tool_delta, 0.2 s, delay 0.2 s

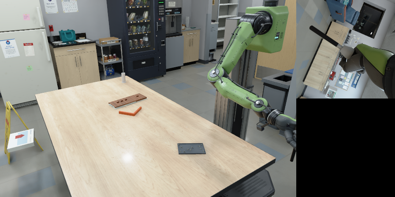R 507 482 634, -25 24 -94, 96 -3 -26, 0, tips 35 63 103, 20 37 69, 6 36 69, -9 32 63. Base. Camera 778, -2 40 92, 100 4 0

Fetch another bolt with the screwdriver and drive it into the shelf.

R546461495517528512500t499502499i501508488m500510488r499511491 B500500500
